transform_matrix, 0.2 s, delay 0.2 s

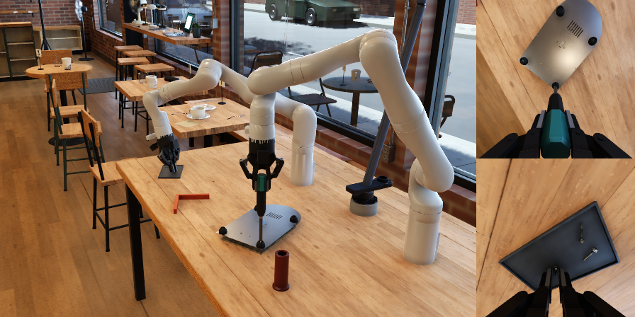R 514 -666 792, -14 24 -96, -86 -51 0, 10. L 490 92 1001, -1 0 -100, -92 39 1, 27. Camera 1146 1254 1576, -42 -84 -35, -90 44 0
right matrix: 0.492 -0.859 -0.142 0.514 -0.825 -0.512 0.239 -0.666 -0.278 0.000 -0.961 0.792; gripper: 0.010
left matrix: -0.393 -0.919 -0.009 0.490 -0.919 0.393 0.002 0.092 0.002 0.009 -1.000 1.001; gripper: 0.027

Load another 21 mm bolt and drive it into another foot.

right matrix: 0.492 -0.859 -0.141 0.514 -0.825 -0.512 0.238 -0.666 -0.277 -0.001 -0.961 0.788
left matrix: -0.394 -0.919 -0.008 0.490 -0.919 0.394 0.000 0.093 0.004 0.007 -1.000 0.995; gripper: 0.017
